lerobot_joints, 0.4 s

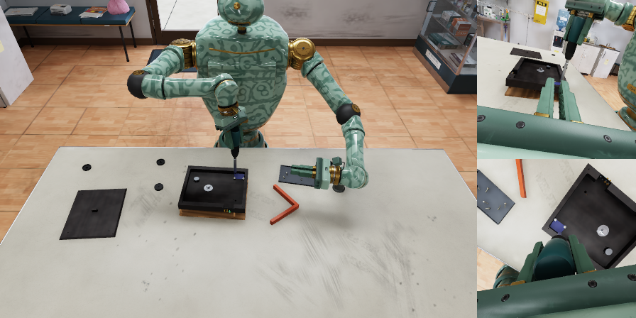R joints 107 24 -88 110 117 -98 72, 473 -21 210, 18 18 -97, 71 -70 0, 37. L joints 63 39 -55 56 -64 109 -135, 551 187 152, -18 -98 0, -98 18 1, 9. Torso joints 247. Base. Camera 1406 -3 991, -74 -1 -68, -1 100 0
{"right_j1.pos": 107.5, "right_j2.pos": 24.1, "right_j3.pos": -87.5, "right_j4.pos": 110.3, "right_j5.pos": 116.6, "right_j6.pos": -98.3, "right_j7.pos": 71.7, "right_grip.pos": 34, "left_j1.pos": 63.2, "left_j2.pos": 38.6, "left_j3.pos": -55.1, "left_j4.pos": 55.8, "left_j5.pos": -64.2, "left_j6.pos": 109.5, "left_j7.pos": -134.7, "left_grip.pos": 8, "t1.pos": 246.8, "forward.pos": 0.0, "left.pos": 0.0, "turn_left.pos": 0.0}

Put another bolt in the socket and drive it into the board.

{"right_j1.pos": 106.8, "right_j2.pos": 24.3, "right_j3.pos": -87.8, "right_j4.pos": 110.7, "right_j5.pos": 115.7, "right_j6.pos": -97.9, "right_j7.pos": 71.7, "right_grip.pos": 0, "left_j1.pos": 63.2, "left_j2.pos": 38.5, "left_j3.pos": -55.2, "left_j4.pos": 55.7, "left_j5.pos": -64.2, "left_j6.pos": 109.5, "left_j7.pos": -134.8, "left_grip.pos": 9, "t1.pos": 246.8, "forward.pos": 0.0, "left.pos": 0.1, "turn_left.pos": 0.0}
